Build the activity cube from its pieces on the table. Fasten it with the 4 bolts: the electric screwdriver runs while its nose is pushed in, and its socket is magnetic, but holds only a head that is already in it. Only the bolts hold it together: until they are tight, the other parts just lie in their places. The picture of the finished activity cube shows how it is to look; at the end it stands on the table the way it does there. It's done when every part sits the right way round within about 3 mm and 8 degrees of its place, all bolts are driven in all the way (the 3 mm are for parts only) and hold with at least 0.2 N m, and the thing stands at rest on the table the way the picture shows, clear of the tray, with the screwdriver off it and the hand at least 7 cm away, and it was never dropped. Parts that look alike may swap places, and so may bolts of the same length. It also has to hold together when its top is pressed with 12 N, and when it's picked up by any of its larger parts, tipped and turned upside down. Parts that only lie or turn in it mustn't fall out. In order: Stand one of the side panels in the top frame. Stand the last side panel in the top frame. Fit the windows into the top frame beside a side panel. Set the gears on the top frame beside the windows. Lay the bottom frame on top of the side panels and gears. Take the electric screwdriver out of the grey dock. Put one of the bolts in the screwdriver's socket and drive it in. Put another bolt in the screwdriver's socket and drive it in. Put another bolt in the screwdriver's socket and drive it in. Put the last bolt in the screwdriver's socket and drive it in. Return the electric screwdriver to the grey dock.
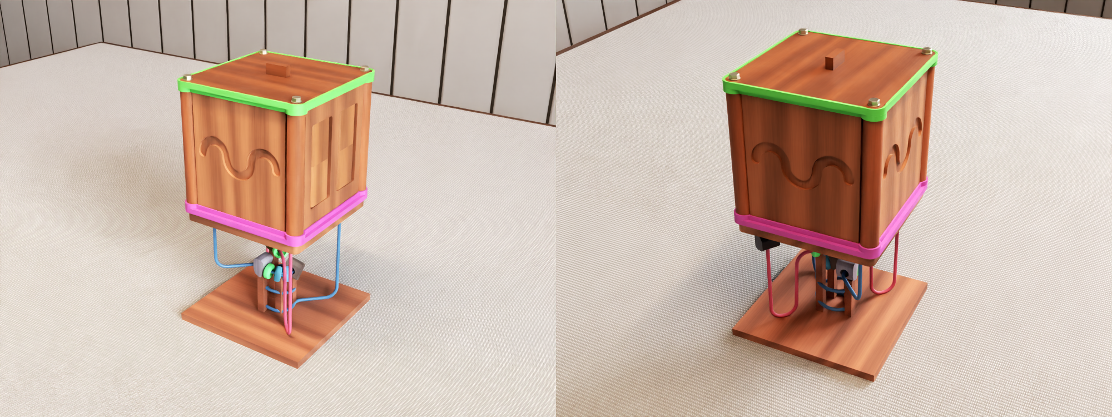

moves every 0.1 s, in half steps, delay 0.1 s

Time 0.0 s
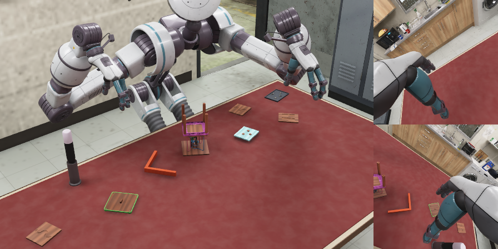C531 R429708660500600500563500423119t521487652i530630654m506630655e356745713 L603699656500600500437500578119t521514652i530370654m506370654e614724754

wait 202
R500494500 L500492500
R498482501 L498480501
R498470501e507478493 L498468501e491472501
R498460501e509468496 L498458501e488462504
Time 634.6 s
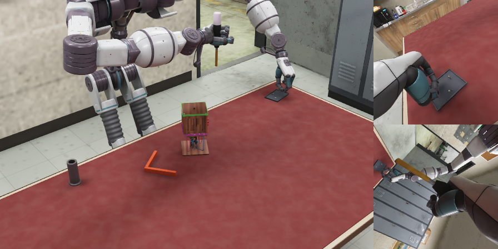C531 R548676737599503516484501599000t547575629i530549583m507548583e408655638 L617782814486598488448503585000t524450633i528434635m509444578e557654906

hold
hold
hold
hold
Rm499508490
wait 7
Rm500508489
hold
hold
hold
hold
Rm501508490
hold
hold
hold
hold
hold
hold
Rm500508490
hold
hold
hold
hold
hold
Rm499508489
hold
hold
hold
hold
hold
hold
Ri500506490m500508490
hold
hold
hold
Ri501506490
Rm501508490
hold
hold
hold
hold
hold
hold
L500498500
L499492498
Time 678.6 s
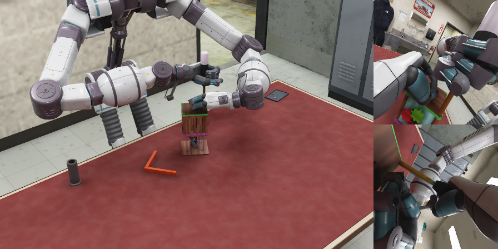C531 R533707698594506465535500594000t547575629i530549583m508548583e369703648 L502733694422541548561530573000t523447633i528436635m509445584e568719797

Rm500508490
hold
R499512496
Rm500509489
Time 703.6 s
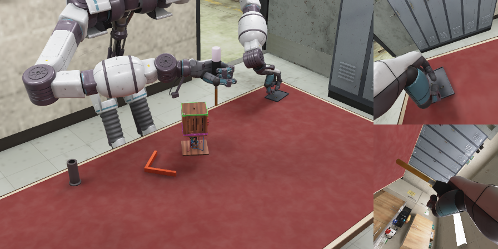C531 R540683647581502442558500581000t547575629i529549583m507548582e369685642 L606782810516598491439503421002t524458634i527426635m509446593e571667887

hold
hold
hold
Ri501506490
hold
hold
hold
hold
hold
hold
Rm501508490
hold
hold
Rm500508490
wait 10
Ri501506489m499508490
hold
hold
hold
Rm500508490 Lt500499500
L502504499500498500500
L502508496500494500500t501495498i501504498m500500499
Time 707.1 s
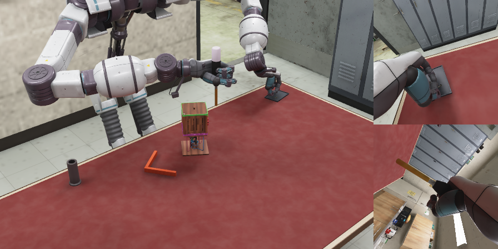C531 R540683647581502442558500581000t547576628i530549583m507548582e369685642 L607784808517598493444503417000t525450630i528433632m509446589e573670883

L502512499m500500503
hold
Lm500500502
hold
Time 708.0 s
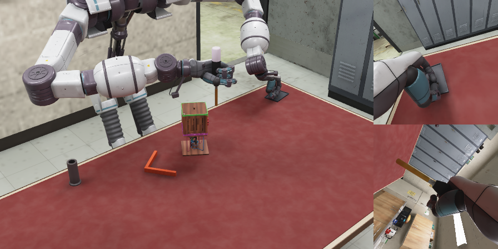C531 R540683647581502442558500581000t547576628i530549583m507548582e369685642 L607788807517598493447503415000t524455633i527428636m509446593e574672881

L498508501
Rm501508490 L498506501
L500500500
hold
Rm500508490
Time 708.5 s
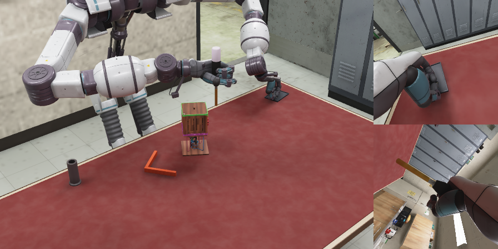C531 R540683647581502442558500581000t547576628i530549583m508548583e369685642 L607789807517598493447503415000t524455633i527428636m509446593e574673881

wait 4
Lt500498500i500502500
Lt500495500i500505500
L498502501
Lt500496500i501505500
Rm499508490 L500502500t500501500i500501499
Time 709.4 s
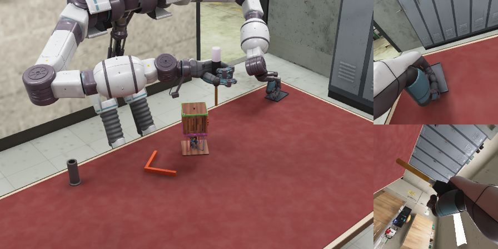C531 R540683647581502442558500581000t547576628i530549583m508548583e369685642 L607789807517598493447503415000t524451633i527432636m509446593e574673881

Ri500506490 Lt501497498i501505497m500500498
Lt501494497i501507496m500501496
Lt501492497i501508496
Rm500508490 Lt501493497m500500496
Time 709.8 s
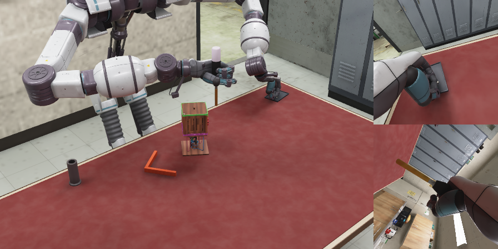C531 R540683647581502442558500581000t547576628i529549583m507548582e369685642 L607789807517598493447503415000t524450633i528434635m509446591e574673881

Lt501496498i501504498m500500496
Lt501498499i501503499m500500496
Lm500499497
Ri501506490 L500502500m500499499
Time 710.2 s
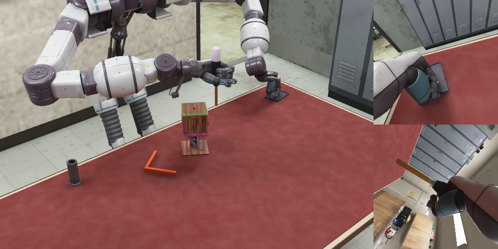C531 R540683647581502442558500581000t547576628i529549583m507548582e369685642 L607789807517598493447503415000t524450633i528434635m509447586e574673881

hold
Lm500500501
Le488524514
hold
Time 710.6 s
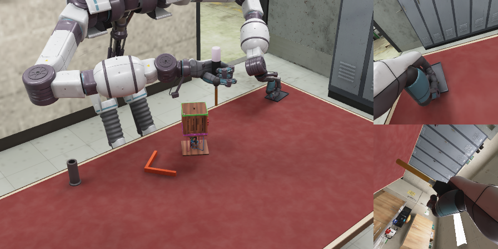C531 R540683647581502442558500581000t547576628i529549583m507548582e369685642 L607789807517598493447503415000t524450633i528435635m509446585e574673881

L500498503
Rm501508490 L501496502
L502492499
L499490498
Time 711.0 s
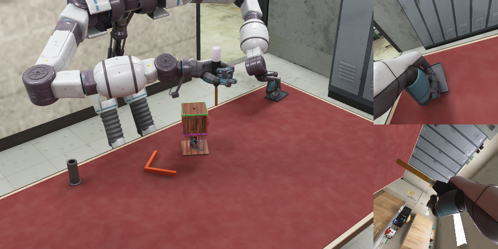C531 R540683647581502442558500581000t547576628i529549583m508548582e369685641 L607789807517598493447503415000t525450633i528435635m509446585e572676883

L497484502
Rm500508490 L494480505
L492478506m500500501
L490482507
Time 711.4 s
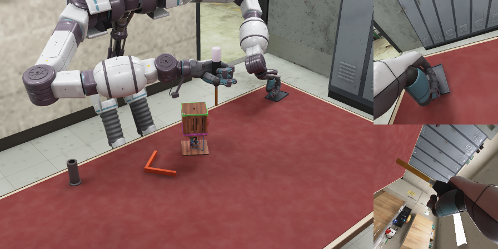C531 R540683647581502442558500581000t547576628i529549583m508548583e369685641 L607785808517598493447503416000t525450633i528435635m509446585e572674884

Ri501506490 L490486507
L491492504
hold
hold
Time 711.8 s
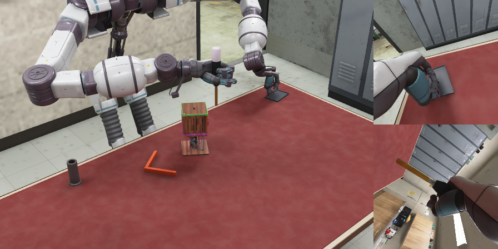C531 R540683647581502442558500581000t547576628i530549583m508548582e369685641 L605782809517598493447503415000t525450633i528435635m509446586e572672885

hold
hold
hold
hold
Rm499508490
hold
hold
hold
Rm500508490
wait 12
Rm501508490
hold
hold
Rm500508490
hold
hold
hold
hold
hold
hold
hold
hold
hold
hold
Rm499508490
Li500503498
hold
hold
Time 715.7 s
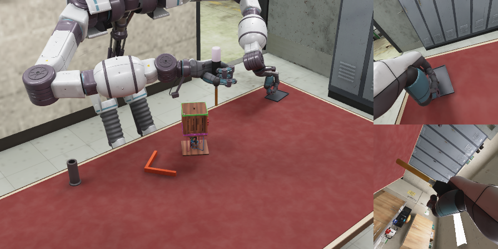C531 R540683647581502442558500581000t547576628i530549583m507548582e369685641 L605782809517598493447503415000t525450633i528435635m509446586e572672885

Rm500508490
hold
hold
hold
hold
Ri501506489
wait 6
L499496498
L501488494
Rm501508490 L502478482497502500500
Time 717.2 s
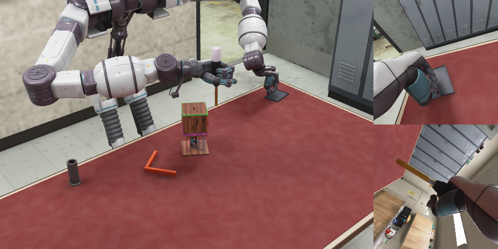C531 R540683647581502442558500581000t547576628i530549583m507548582e369685641 L605782809517598493447503415000t525450633i528435635m509446586e572672885

L499472464493506500500
L495470442486514501500
Rm500508490 L496470419478520501500
L494470406474524501500
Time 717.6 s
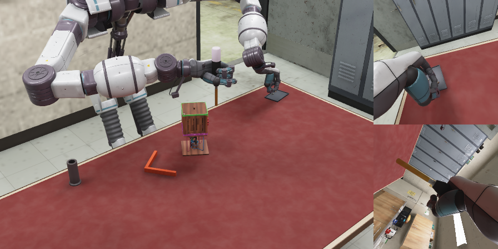C531 R540683647581502442558500581000t547576628i530549583m508548582e369685642 L604776799516598485441497419000t525450633i528435635m509446586e572671885

L490474404471524501500
Ri501506490 L486476404473524500500
L483480401473524500500
L480482401472524503500
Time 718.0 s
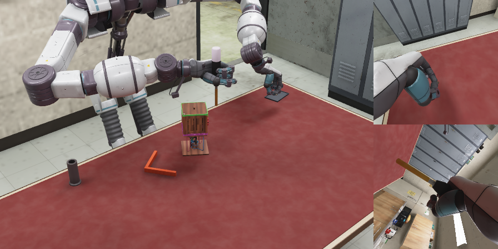C531 R540683647581502442558500581000t547576628i530549583m508548582e369685642 L601771777511593465428483433000t525450633i528435635m509446586e573672884

L480482401472524503500
L479482402471526501500e509510481
L476482401471526501500
L474484403471524501500
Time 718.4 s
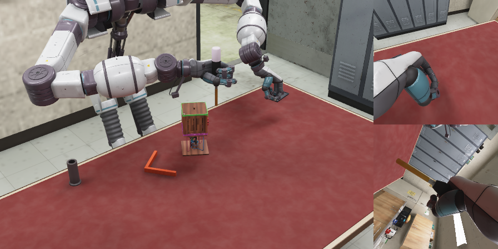C531 R540683647581502442558500581000t547576628i530549583m508548582e369685641 L596767756501585447418470451000t525450633i528435635m509446586e574675880

Rm499508490 L470486403471524501500
L467488406471526501500
L462486406471526501500
L458488407471526501500e505526472
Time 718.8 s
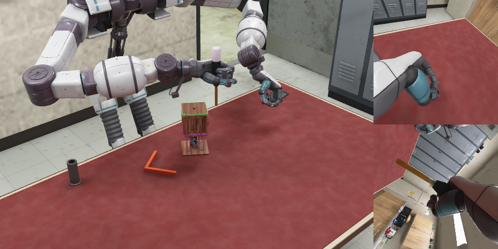C531 R540683647581502442558500581000t547576628i530549583m507548582e369685641 L589763735489573432412462473000t525450633i528435635m509446586e576681874

L457488406470526499500
Rm500508490 L456486408468526501500
L454494412470526502500
L453492413471524501500e503542463
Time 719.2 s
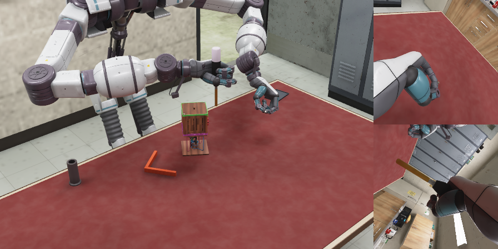C531 R540683647581502442558500581000t547576628i530549583m507548582e369684642 L579759715474557422409458499000t525450633i528435635m509446586e577687868

L449492416471524501500
L446492415470526502500
L446494418470526502500
L443494420471526501500e492554451
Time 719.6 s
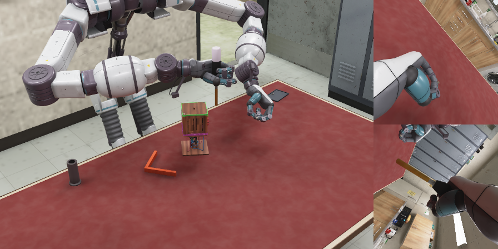C531 R540683647581502442558500581000t547576628i530549583m507548582e369685642 L567757696459540418412459524000t525450633i528435635m509446586e577697859

Ri500506490 L438492424471526501500
L435492426471524501500
L433494427472524503500t500497499
L431496429472526503500
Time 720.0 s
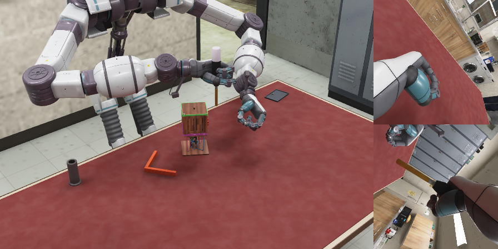C531 R540683647581502442558500581000t547576628i529549583m507548582e369685642 L553754681444524421419466547000t525450633i528435635m509446586e575709849

L428494431470526502500
Ri501506490 L424496436470524502500
L422496440471524501500
L429492445476520500500
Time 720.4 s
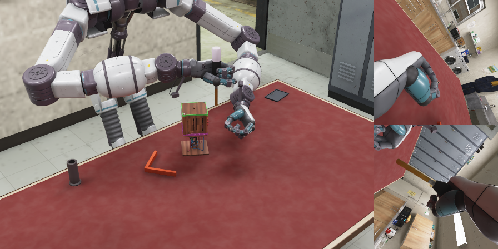C531 R541683647581502442558500581000t547576628i529549583m507548582e369685642 L537752667429507430430477568000t524450633i528435635m509446586e569721836

Rm501508490 L438492456484514502500
L455496471491508501500
L471496484
Rm500508490 L485496493
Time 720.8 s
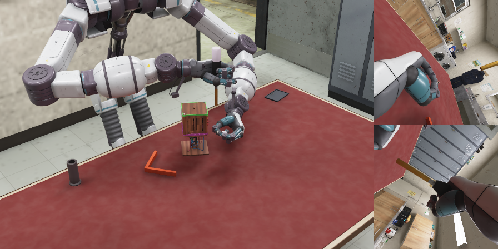C531 R540683647581502442558500581000t547576628i529549583m508548582e369685642 L525751659423500437438484576000t524450633i528435635m509446586e565729825

L493496497
hold
hold
hold
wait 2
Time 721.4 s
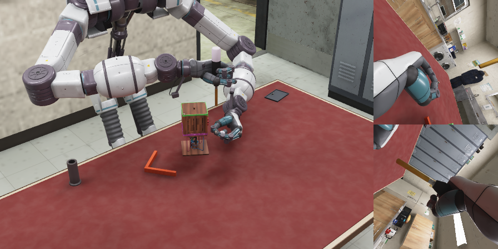C531 R540683647581502442558500581000t547576628i530549583m508548582e369685642 L524750658423500436437484576000t524450633i528435635m509446586e564730824

hold
Ri501506490
hold
hold
hold
hold
hold
Rm499508490
hold
hold
hold
Rm500508490
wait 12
Rm501508490
hold
hold
hold
Rm500508490
hold
hold
hold
hold
hold
hold
hold
Rm499508490
hold
hold
hold
hold
Rm500508490
hold
hold
hold
hold
hold
L500496500
R501498502501498502500 L500490500500502500500
R502498503501496502500 L500476500500504500500
R504498505501492502500 L500460500500508500500
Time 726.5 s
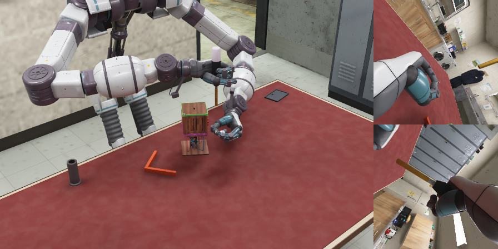C531 R541683647582502443557500582000t547576628i529549583m507548582e369684641 L524749658422500437438484577000t524450633i528435635m509446586e565728824

R502500506501490502500 L500450500500512500500
R502498506501490502500 L502446499500512500500
R501500504501490502500 L502446499502512499500e540434484
R502498503501490502500m501508490 L504446499502512499500
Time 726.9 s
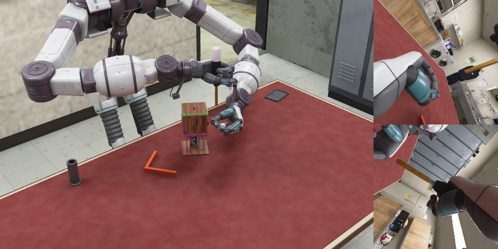C531 R541683648585502447553500585000t547576628i530549583m507548582e369680640 L523740658418499442443484581000t524450633i528435635m509446586e572719821

R502498503501490502500 L503446500500512500500
R502500503501490502500 L500448500500510500500
R501498502501492502500 L501454502
R500498503m500508490 L503466500
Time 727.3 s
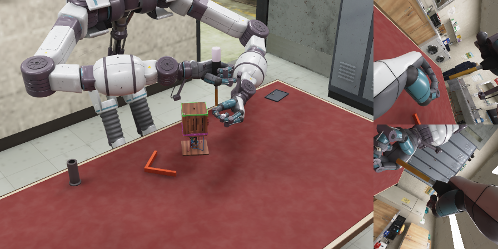C531 R542683649589501453547500589000t547576628i530549583m508548582e369675639 L524729659414499449449483585000t524450633i528435635m509446586e578707819

R501498504501498504500 L500484500
L499494498500502500500e506486495
R500498500501498502500 L500498500
R500500500
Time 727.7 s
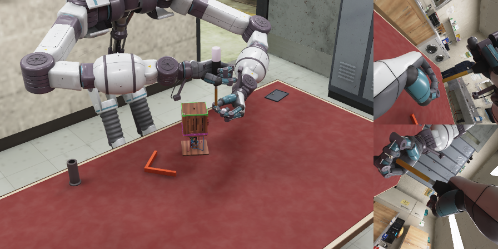C531 R542683650589502455545500589000t547576628i530549583m508548582e370672639 L524724659414500449450483585000t524450633i528435635m509446586e581702818

L498500501
hold
hold
Rm499508490
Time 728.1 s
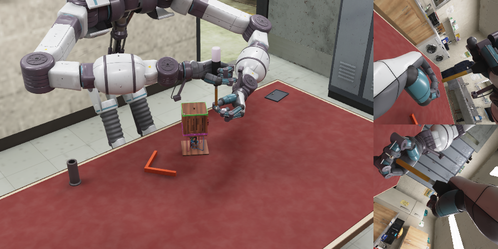C531 R542683650590502456544500590000t547576628i530549583m508548582e370671639 L524724659414500450451484585000t524450633i528435635m509446586e581701818

hold
hold
hold
L500500500
hold
Rm500508490
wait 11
Rm501508490
hold
hold
hold
Rm500508490
hold
R500500500
R500504500
R500506500
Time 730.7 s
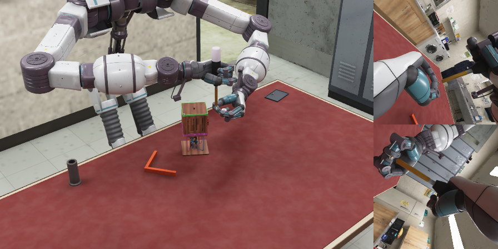C531 R542683649590502456544500590000t547576628i530549583m508548582e370671639 L524724658414500450450484585000t524450633i528435635m509446586e581701818

R500506500
R500504500
R501504502m499508490
R501504502
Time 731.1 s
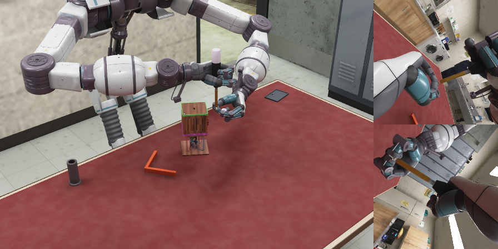C531 R542684649590502456544500590000t547576628i530549583m508548582e370672639 L524724658414500450450484585000t524450633i528435635m509446586e581701818

R498504501
R498504501
R498504501
R500504500
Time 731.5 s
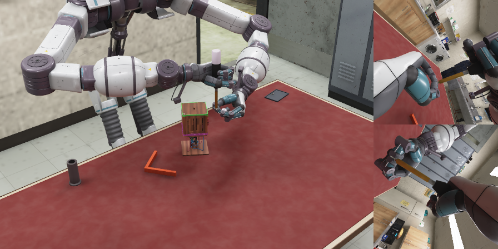C531 R542685649590502456544500590000t547576628i529549583m507548582e370673639 L524724658414500450450484585000t524450633i528435635m509446586e581701818

R500504500m500508490
hold
R500496500
hold
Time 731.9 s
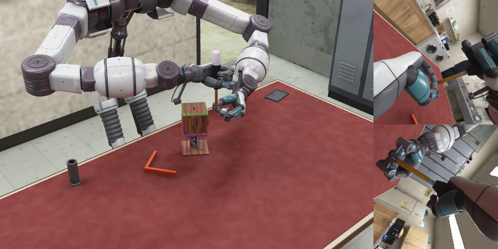C531 R542686649590502456544500590000t547576628i529549583m507548582e370674639 L524724658414500450450484585000t524450633i528435635m509446586e581701818

hold
hold
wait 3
Lm500500499
Lm500500498
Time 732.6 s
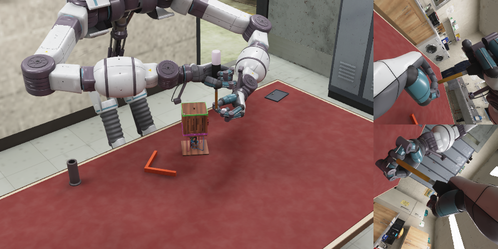C531 R542686649590502456544500590000t547576628i530549583m507548582e370674639 L524724658414500450450484585000t524450633i528435635m509446586e581701818

Lm500499497
Rm501508490 Lm500499497
hold
R501496502 Lt500498499i500502499
R500490503 Lm500500501
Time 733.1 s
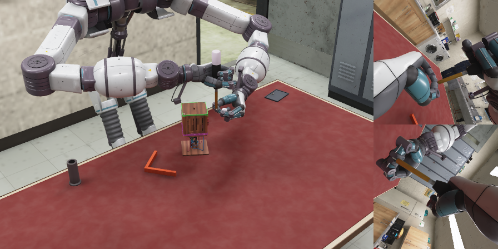C531 R542686649590502456544500590000t547576628i530549583m508548582e370674639 L524724658414500450450484585000t524450633i528435635m509445583e581701818

R498486501m500508490
R498486501 Lm500501502
R500490500 Lt500499499
R500492500
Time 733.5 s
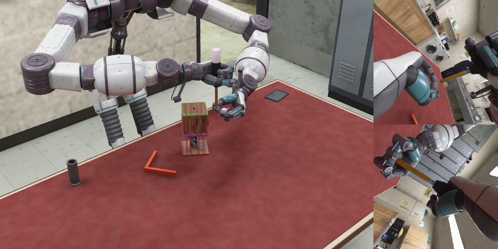C531 R542683650590502456544500590000t547576628i530549583m508548582e370672639 L524724658414500450450484585000t524450633i528435635m509445584e581701818

R500496500 Lm500500501
Li500501499
Rm499508490 Lm500500501
hold
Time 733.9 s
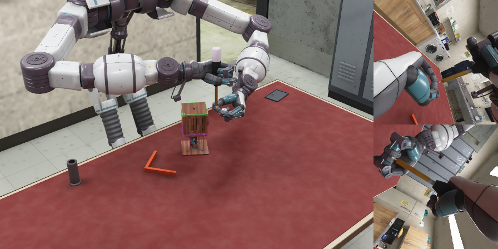C531 R542683649590502456544500590000t547576628i530549583m508548582e370671639 L524724658414500450450484585000t524450633i528435635m509446585e581701818

Lm500500501
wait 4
Rm500508490
hold
hold
hold
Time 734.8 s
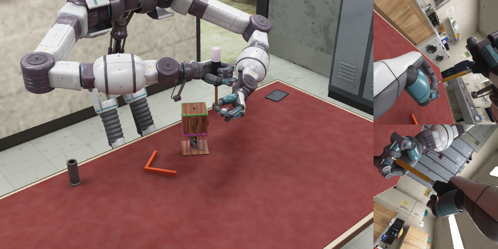C531 R542683649590502456544500590000t547576628i530549583m507548582e370671639 L524724658414500450450484585000t524450633i528435635m509446586e581701818

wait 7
Rm501508490
hold
hold
hold
hold
Rm500508490
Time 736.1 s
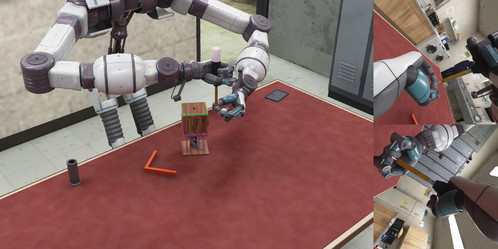C531 R542683649590502456544500590000t547576628i530549583m508548582e370671639 L524724658414500450450484585000t524450633i528435635m509446586e581701818

hold
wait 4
Rm499508490
Lt501497499i501503499m500500501
R500494500 Lt501492496i501507496m499500500
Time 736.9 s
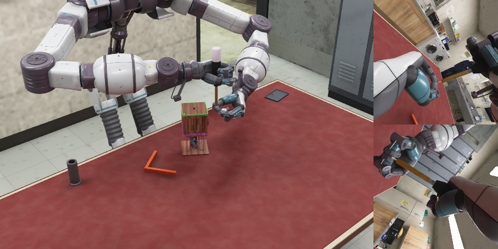C531 R542683649590502456544500590000t547576628i530549583m508548582e370671639 L524724658414500450450484585000t524450633i528435635m509446586e581701818

R500488500 L501500502t502487493i502513492m500500498
Ri501507490 L506500505t503484491i503515490m500500496
R500496503 L514502512i503514492
L521502522498502494500t502488494i501510494m500500497
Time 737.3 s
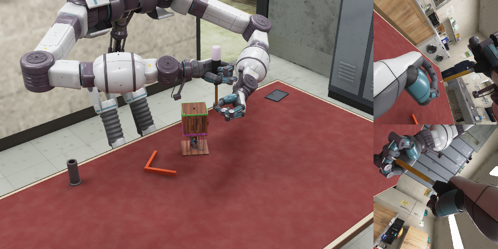C531 R542682649590502456544500590000t547576628i529549583m507548582e370670639 L525724659414500450450484585000t524448632i529437634m509446584e581701818

L526500533495504486500t502489495m500499498
Rm500508490 L530496542492508476500t502492496i501507496m500499499
L531494549489510468500
L525494549488512467500m500500501
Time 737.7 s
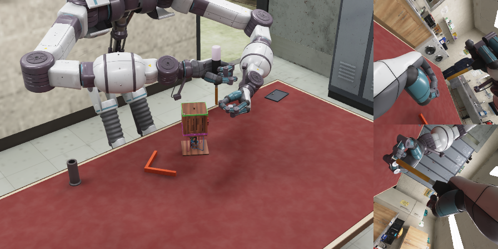C531 R542682649590502456544500590000t547576628i529549583m507548582e370670639 L531724666412509453452493587000t523448632i528437635m509445581e583697824

L521496546488512467500m500500502
L516494543487512468500
L510494542487512468500
L505494538487512468500
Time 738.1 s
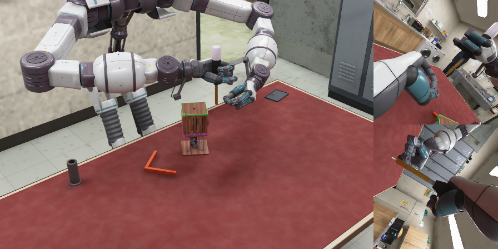C531 R542681649590502456544500590000t547576628i530549583m507548582e370670639 L535724676413526458460513591000t523448632i528437635m509445583e585690831

L502494538485512466500
L496496535487512468500
Rm501508490 L495494533487512468500
L489494530485512469500
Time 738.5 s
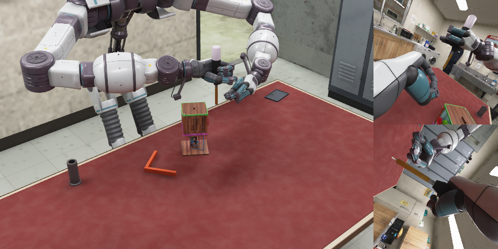C531 R542682649590502456544500590000t547576628i530549583m507548582e370670639 L535724684418542461472531591000t523448632i528437635m509445583e585686837

L487494527485512469500
L481496526485512469500
R500496500 L478494524484512467500
R500492500m500508490 L475498520485512469500
